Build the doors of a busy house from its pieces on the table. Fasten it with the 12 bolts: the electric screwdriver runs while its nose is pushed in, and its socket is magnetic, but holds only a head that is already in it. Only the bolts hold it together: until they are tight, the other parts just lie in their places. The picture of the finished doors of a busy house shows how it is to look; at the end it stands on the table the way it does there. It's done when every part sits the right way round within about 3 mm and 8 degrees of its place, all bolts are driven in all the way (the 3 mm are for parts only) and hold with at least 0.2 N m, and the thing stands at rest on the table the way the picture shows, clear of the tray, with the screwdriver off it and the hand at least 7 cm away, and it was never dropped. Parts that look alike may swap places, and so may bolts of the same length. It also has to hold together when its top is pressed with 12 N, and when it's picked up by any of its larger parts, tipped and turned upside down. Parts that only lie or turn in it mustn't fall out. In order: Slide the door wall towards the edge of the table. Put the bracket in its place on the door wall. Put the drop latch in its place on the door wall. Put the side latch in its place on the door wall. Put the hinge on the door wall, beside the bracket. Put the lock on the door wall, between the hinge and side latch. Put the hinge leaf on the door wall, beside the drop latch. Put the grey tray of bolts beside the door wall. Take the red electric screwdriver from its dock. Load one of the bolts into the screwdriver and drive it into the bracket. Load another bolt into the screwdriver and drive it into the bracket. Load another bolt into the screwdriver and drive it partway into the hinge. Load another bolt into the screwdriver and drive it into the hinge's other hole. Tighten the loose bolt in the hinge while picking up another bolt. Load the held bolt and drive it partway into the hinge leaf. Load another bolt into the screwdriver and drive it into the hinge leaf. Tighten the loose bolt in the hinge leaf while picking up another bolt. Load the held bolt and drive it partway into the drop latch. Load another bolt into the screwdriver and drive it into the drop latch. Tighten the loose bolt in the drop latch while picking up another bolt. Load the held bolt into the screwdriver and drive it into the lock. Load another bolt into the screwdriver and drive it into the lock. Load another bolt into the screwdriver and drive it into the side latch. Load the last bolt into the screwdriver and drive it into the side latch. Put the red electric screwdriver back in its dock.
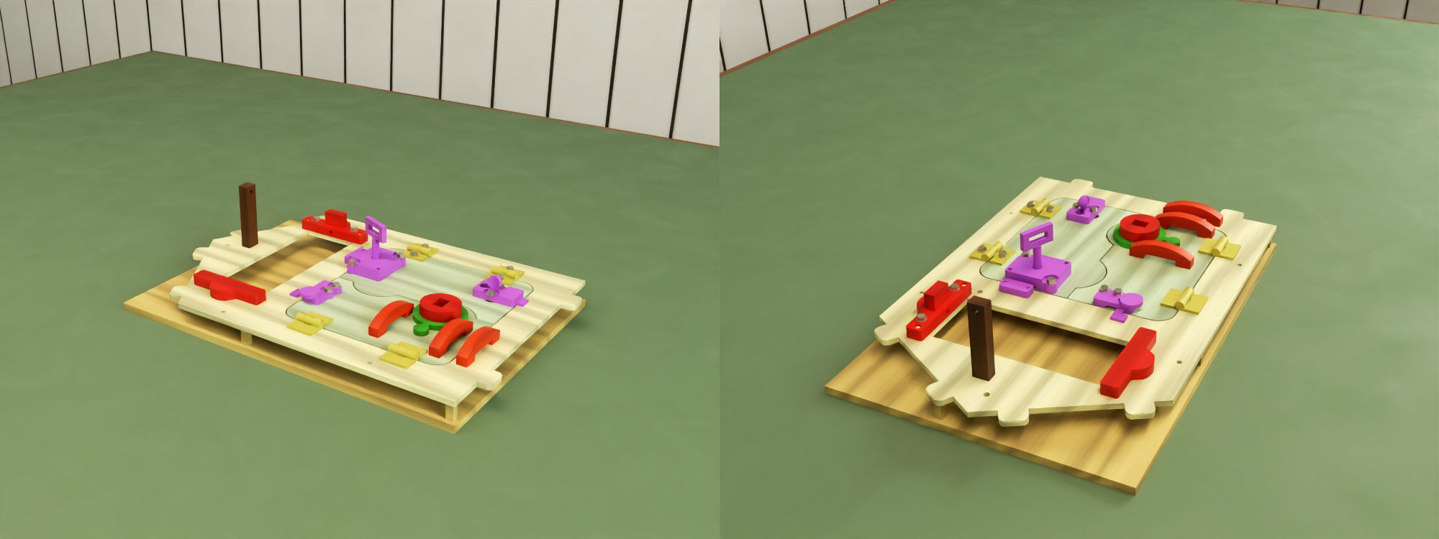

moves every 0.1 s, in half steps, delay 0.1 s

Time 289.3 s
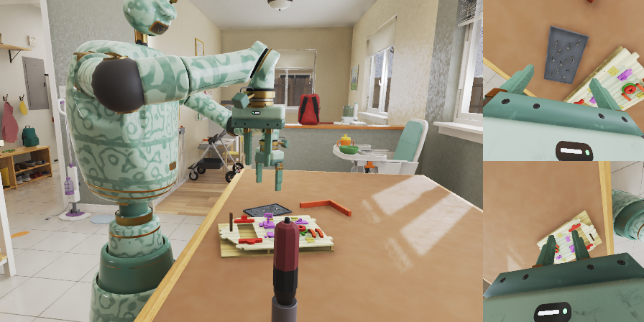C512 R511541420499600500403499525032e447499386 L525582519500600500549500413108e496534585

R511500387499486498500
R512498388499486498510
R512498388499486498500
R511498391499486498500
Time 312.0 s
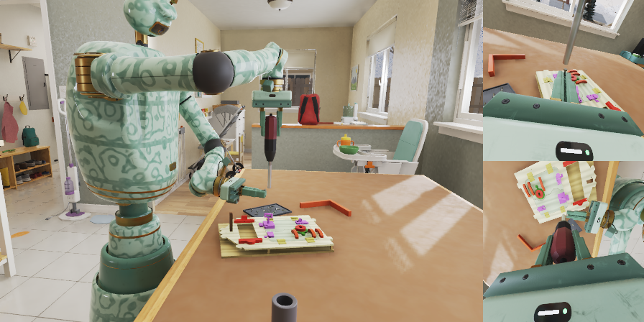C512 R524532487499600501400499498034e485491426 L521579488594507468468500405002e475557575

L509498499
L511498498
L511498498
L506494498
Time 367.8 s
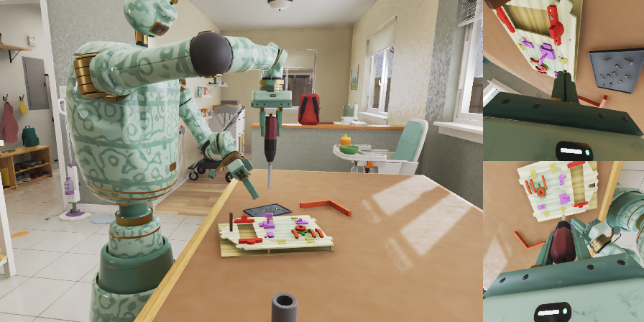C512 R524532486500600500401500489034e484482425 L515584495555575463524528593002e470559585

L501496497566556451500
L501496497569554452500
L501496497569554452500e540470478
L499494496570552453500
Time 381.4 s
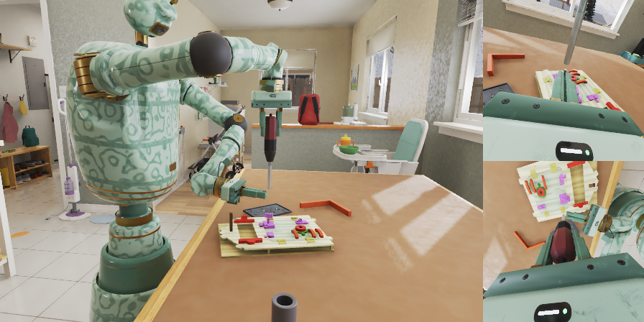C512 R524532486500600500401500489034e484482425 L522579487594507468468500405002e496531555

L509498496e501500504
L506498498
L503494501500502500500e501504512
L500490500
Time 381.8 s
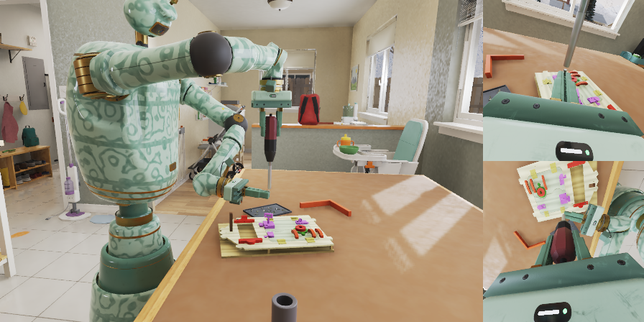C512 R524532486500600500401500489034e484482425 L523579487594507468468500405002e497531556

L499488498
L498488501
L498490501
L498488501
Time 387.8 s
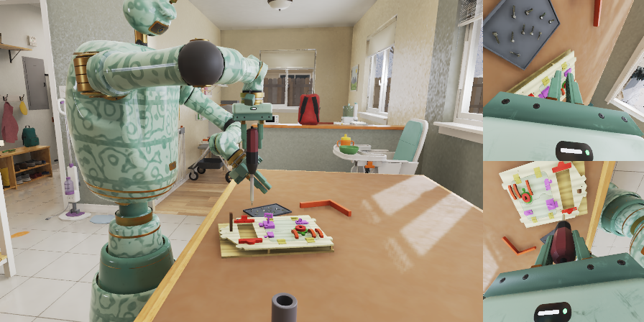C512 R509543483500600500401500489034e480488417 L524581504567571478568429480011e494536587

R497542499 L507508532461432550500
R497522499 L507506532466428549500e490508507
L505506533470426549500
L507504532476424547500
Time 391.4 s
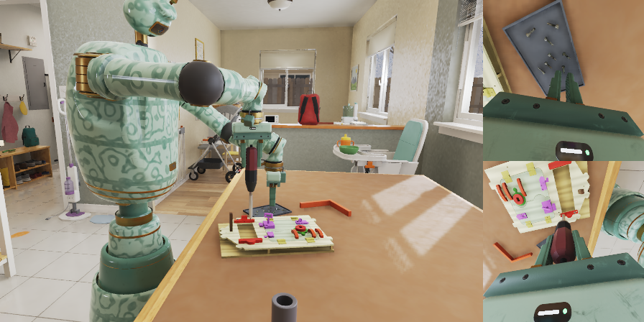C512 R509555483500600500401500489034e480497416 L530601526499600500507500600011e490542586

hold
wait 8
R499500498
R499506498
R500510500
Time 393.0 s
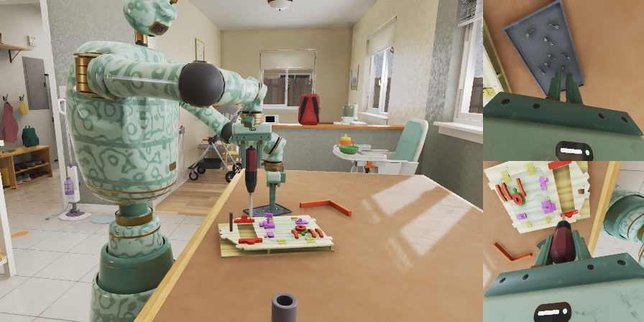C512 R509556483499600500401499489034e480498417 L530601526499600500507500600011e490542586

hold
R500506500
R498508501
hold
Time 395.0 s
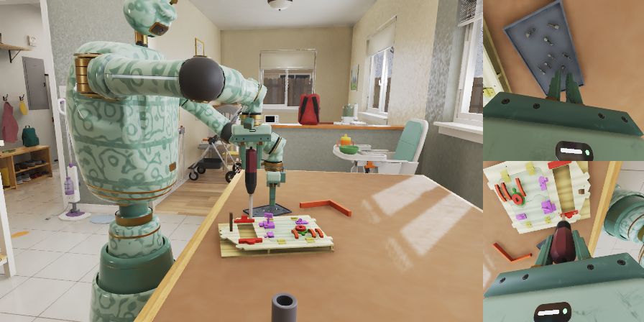C512 R509557483500600500401500489034e480495416 L530601526499600500507500600011e490542586

R500508500
hold
hold
hold
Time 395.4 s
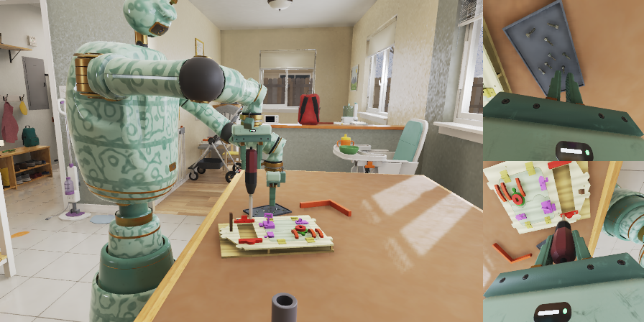C512 R509557483499600500401500489034e480495417 L530601526499600500507500600011e490542586

hold
hold
hold
hold
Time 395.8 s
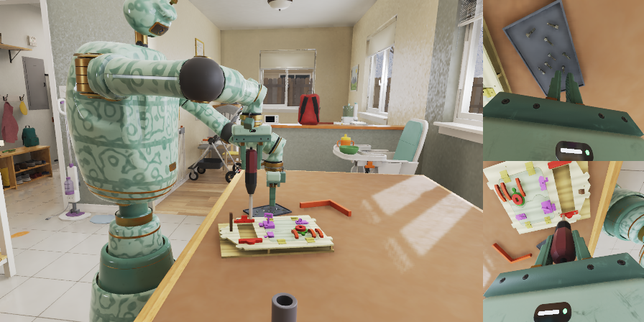C512 R509557483499600500401500489034e480496417 L530601526499600500507500600011e490542586

hold
R499508498
hold
hold
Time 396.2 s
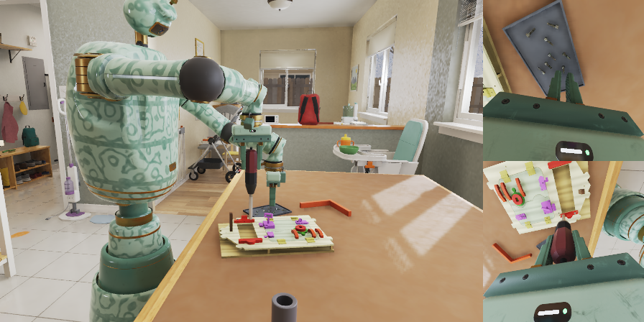C512 R509557483500600500401500489034e480496417 L530601526499600500507500600011e490542586

hold
hold
hold
hold
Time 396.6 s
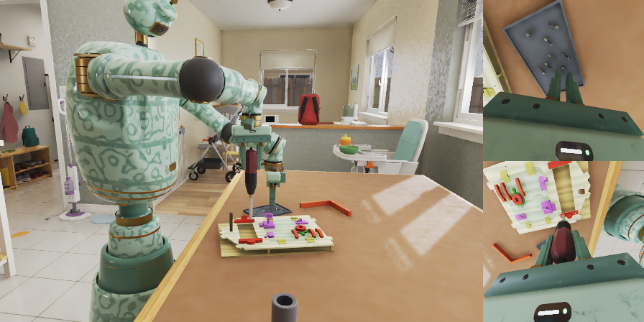C512 R509557483500600500401500489034e480496417 L530601526499600500507500600011e490542586

R500508500 L500502500
L500504500
L500508500
L500510500501502497500
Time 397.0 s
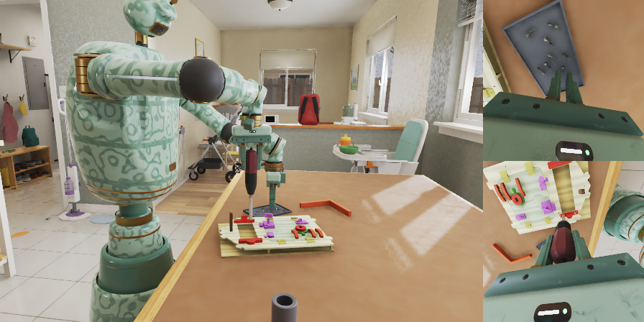C512 R509557483499600500401499489034e480496417 L530602526499600500507500600011e490542586

L497510499
L497508499500500500500
L500506500
R499508498 L502506499
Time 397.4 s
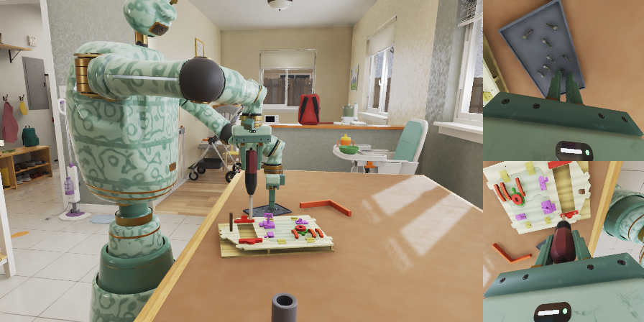C512 R509557483500600500401500489034e480496417 L530604526500600500508500600011e489543586

L500508500
L500508500
hold
L500500500
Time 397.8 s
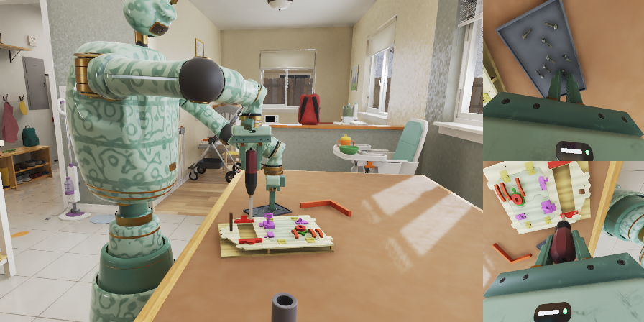C512 R509557483500600500401500489034e480496417 L530605526500600500508500600010e489544586

hold
hold
hold
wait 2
L500500500500500500489
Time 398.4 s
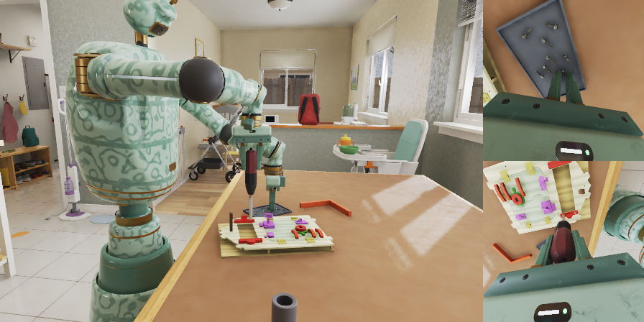C512 R509557483500600500401500489034e480496417 L530605526500600500508500600010e489544586

hold
hold
hold
hold
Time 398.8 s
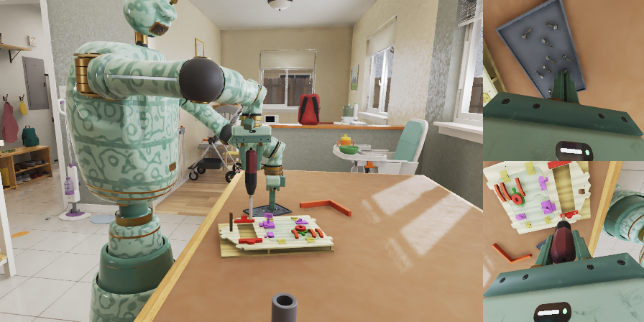C512 R509557483500600500401500489034e480496417 L530605526500600500508500600002e489544586

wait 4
L498496501
L498488501
L500472500
L500462500
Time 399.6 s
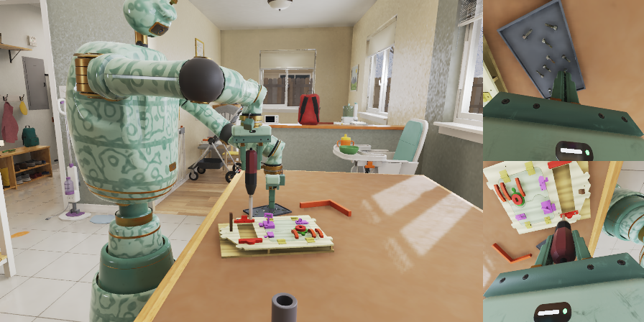C512 R509557483500600500401500489034e480496417 L530603527500600500508500600002e489543586

L500466500
L500478500
hold
hold
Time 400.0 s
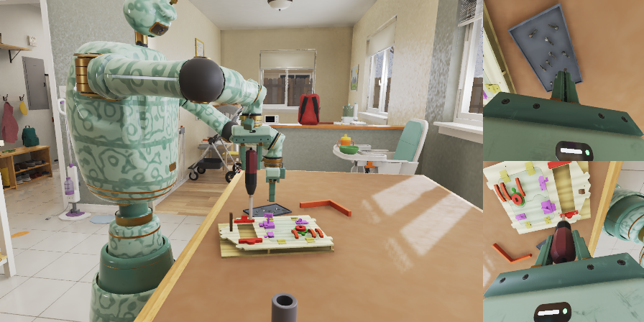C512 R509557483500600500401500489034e480496417 L530597527500600500508500600002e491541587

L500500500
hold
hold
hold
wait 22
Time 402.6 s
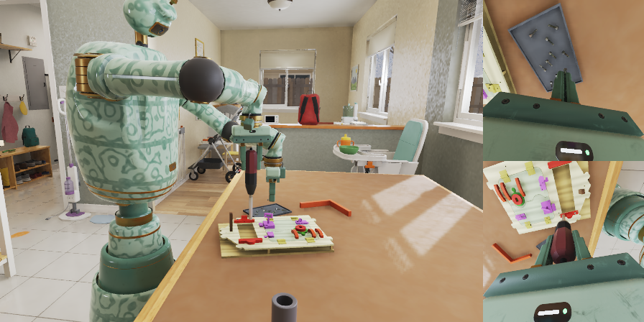C512 R509557483500600500401500489034e480496417 L530597527500600500508500600002e491541587

hold
hold
hold
hold
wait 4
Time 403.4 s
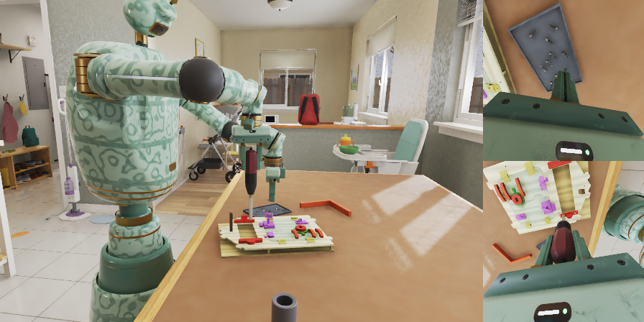C512 R509557483500600500401500489034e480496417 L530597527500600500508500600002e491541587

hold
hold
hold
hold
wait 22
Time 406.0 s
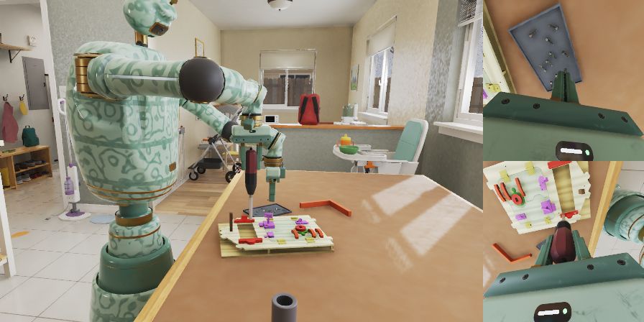C512 R509557483500600500401500489034e480496417 L530597527500600500508500600002e491541587

hold
hold
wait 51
L501496497500498500500
L502488492497494499500
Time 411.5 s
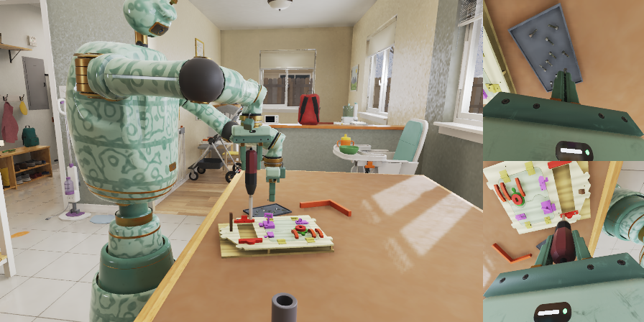C512 R509557483500600500401500489034e480496417 L530597527500600500508500600002e491541587

L501482483490482499500
L501480473478462500500
L503486464469442501500
L502492460462430504500
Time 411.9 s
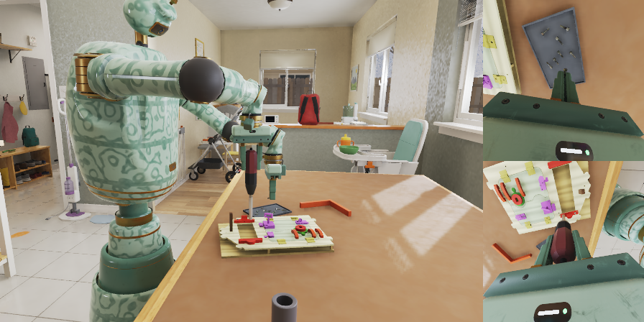C512 R509557483500600500401500489034e480496417 L530594523500600493494507600002e491541588

L502496460458426509500
L503496462454426514500
L504494463453426520500
L502494463453428524500
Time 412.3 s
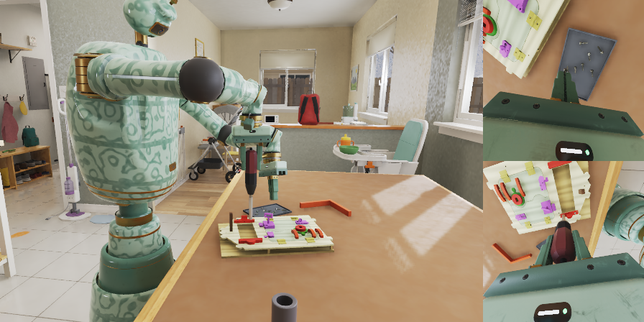C512 R509557483500600500401500489034e480496417 L531593515505594466445531578002e485546592

L502494463453430531500
L502492463451434535500
L503492464452438540500
L503492464451442542500
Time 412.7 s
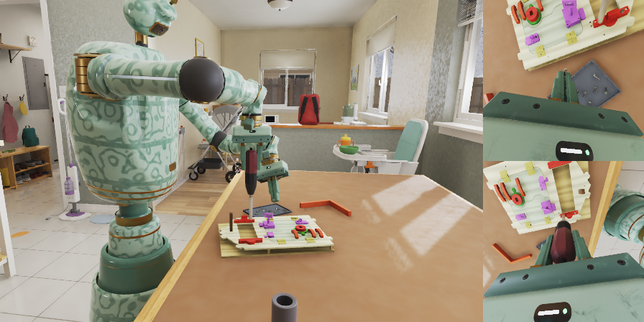C512 R509557483500600500401500489034e480496417 L531592507509580440410532529002e477553593

L504494463454450543500e456532477
L506500462461460536500
L506512462473474525500
L508522461488488511500
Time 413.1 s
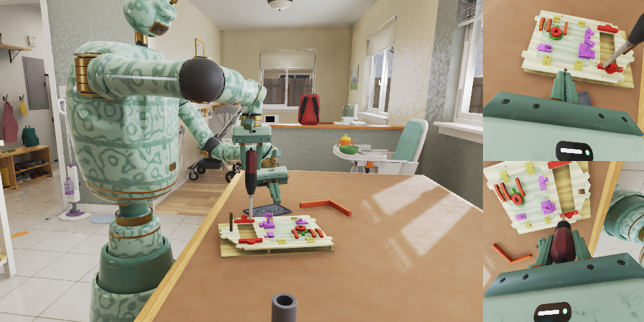C512 R509557483500600500401500489034e480496417 L532591500513561422401505487002e469559589

L507526464497496502500
L505524475
L501522487
L501516494500500500500
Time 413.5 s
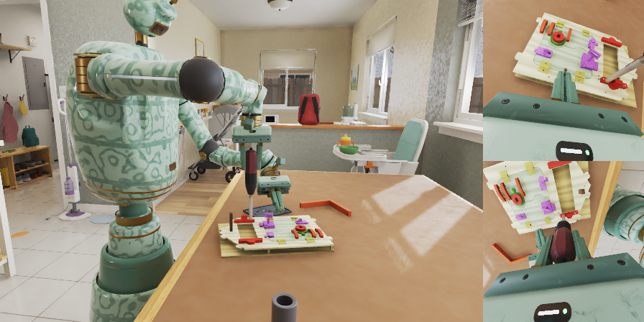C512 R509557483500600500401500489034e480496417 L533596492515557419402499482002e468560581

L501514497
L500510500
L498506501
hold
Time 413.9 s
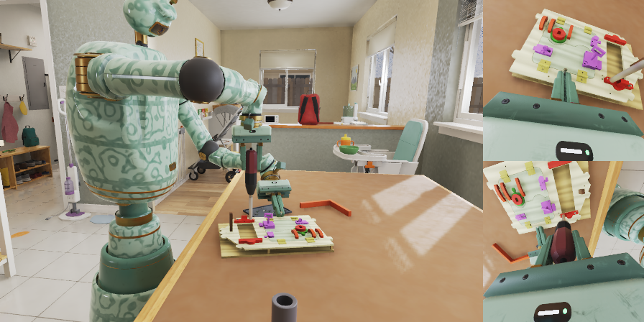C512 R509557483500600500401500489034e480496417 L533598492515557419402499481002e468561580

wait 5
L498506501
L498508501
hold
L500510500
hold
hold
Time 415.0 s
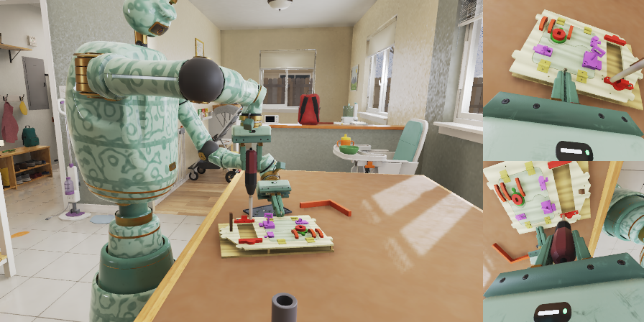C512 R509557483500600500401500489034e480496417 L533598492515556419402499482002e468561580

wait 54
R500506500
R499500498
R499492498
R500482500
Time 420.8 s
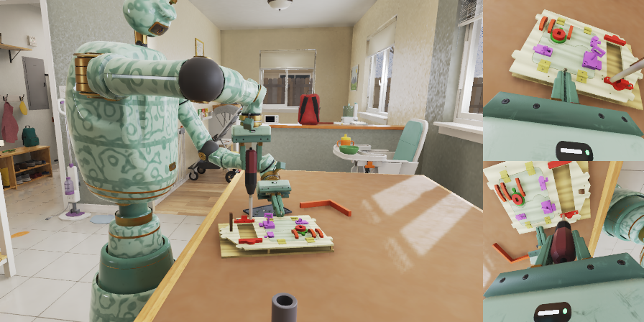C512 R509557483500600500401500489034e480495417 L533598492515556419402499482002e468561580

R500462500
R498438501 L499508503
R502422499 L499504503
R507410496 L498496501
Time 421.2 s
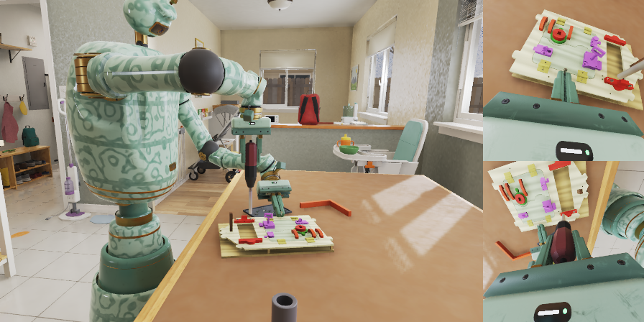C512 R509550483500600500401500489034e480490416 L533598492515556419402499482002e468561580

R517412482 L497482507
R528422467 L497466514
R541440451 L492454524
R550456442500502500500 L485446532501502497500
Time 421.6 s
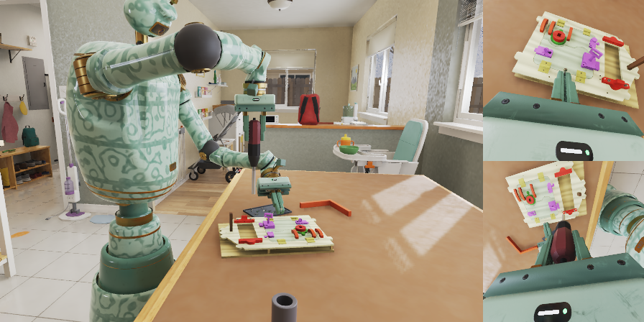C512 R512533480499600500401499489034e478479415 L533595493515557420402499481002e468560582

R544472451 L480450528507508488500
R527482468 L478458517514516474500
R512490485 L482472505525526454500
R503494493 L486488500536538439500
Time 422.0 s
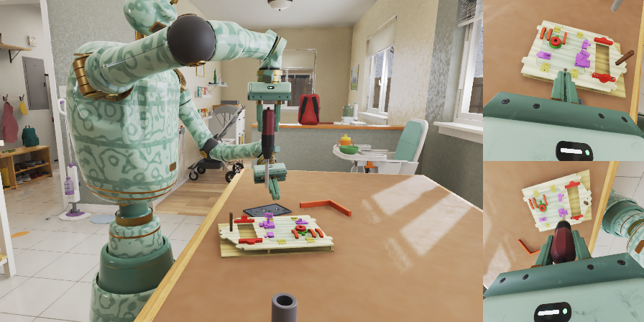C512 R521526469499600500401499489034e476477412 L529584499517561422402514489002e468559591

L489498498543546431500
L492500498544550429500
L491502497547550430500
L491502497548552432500
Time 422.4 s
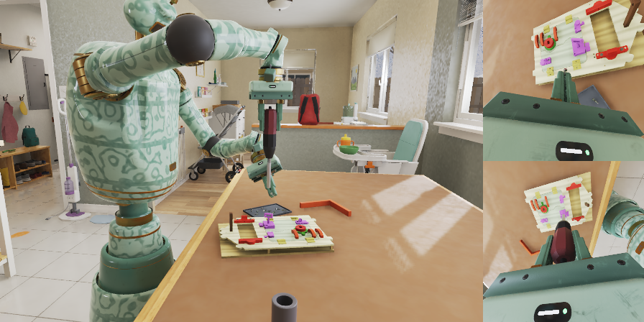C512 R521526469499600500401499489034e476477412 L528584498527571435423556530002e472556592

L491500497550554435500
L492500498551556437500
L492500498554558440500
L492500496555558442500
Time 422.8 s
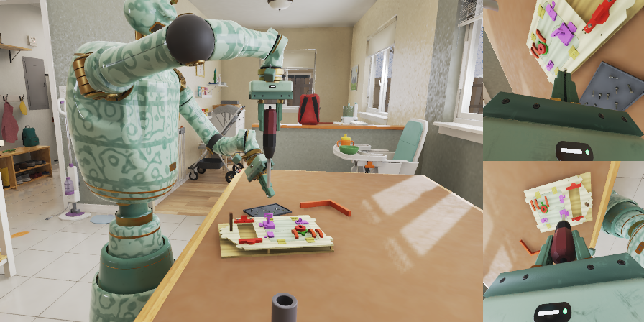C512 R521526469499600500401499489034e476477412 L526584498540576449475562574002e477553591

L492498496556558443500
L491498494559558444500e533478488
L492496496560558445500
L492496496561556447500
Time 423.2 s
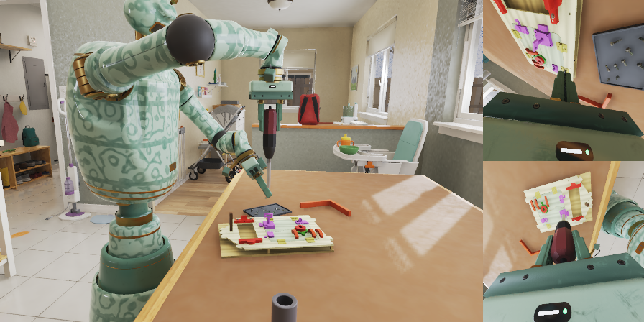C512 R521526469499600500401499489034e476477412 L525584497551576460524532592002e482550589

R498496501 L489496495562556449500
L488496496565556449500e530472477
L489496495568554450500
L492494496569554452500
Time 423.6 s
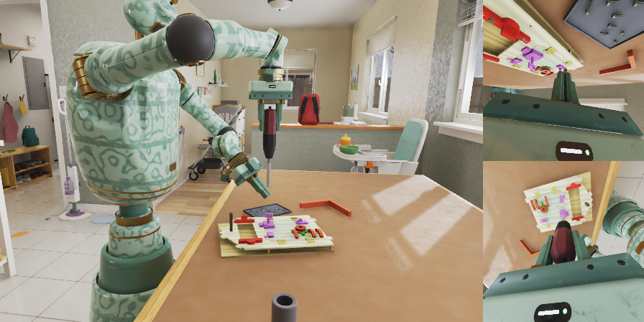C512 R521526469499600500401499489034e476477412 L523583496565569469562475574002e488545585

L492496496571552452500e528474469
L491494497571550452500
R499498506 L489494495574546453500e523474463
R501498512 L488494493574546453500
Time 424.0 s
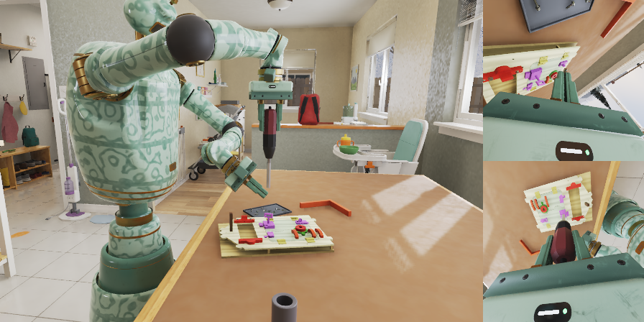C512 R521526469499600500401499490034e476477412 L521582495579556474561422515002e494538577

R505502533 L490494492576544452500
R507508558 L490494492577540453500e516476456
R509514571 L490492492577536453500
R510520568 L490492492579534452500
